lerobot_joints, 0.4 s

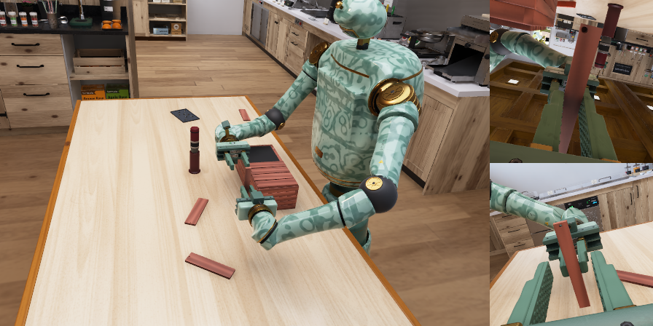R joints 37 6 -36 77 -92 66 -98, 488 107 959, 0 100 -1, 100 0 0, 40. L joints 58 51 -80 71 -33 83 36, 482 190 919, 0 -100 -4, 100 -1 2, 17. Torso joints 326. Base. Camera 785 1093 1575, -26 -82 -51, -96 26 7
{"right_j1.pos": 37.2, "right_j2.pos": 5.5, "right_j3.pos": -36.4, "right_j4.pos": 77.0, "right_j5.pos": -92.5, "right_j6.pos": 66.2, "right_j7.pos": -97.8, "right_grip.pos": 36, "left_j1.pos": 58.2, "left_j2.pos": 50.8, "left_j3.pos": -80.4, "left_j4.pos": 70.5, "left_j5.pos": -32.7, "left_j6.pos": 82.8, "left_j7.pos": 36.1, "left_grip.pos": 16, "t1.pos": 325.6, "forward.pos": 0.0, "left.pos": 0.0, "turn_left.pos": 0.0}

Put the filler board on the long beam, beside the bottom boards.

{"right_j1.pos": 37.2, "right_j2.pos": 5.5, "right_j3.pos": -36.5, "right_j4.pos": 77.0, "right_j5.pos": -92.6, "right_j6.pos": 66.1, "right_j7.pos": -97.6, "right_grip.pos": 36, "left_j1.pos": 57.8, "left_j2.pos": 48.4, "left_j3.pos": -79.6, "left_j4.pos": 71.4, "left_j5.pos": -30.6, "left_j6.pos": 80.2, "left_j7.pos": 38.3, "left_grip.pos": 13, "t1.pos": 325.6, "forward.pos": 0.3, "left.pos": 0.0, "turn_left.pos": 0.0}
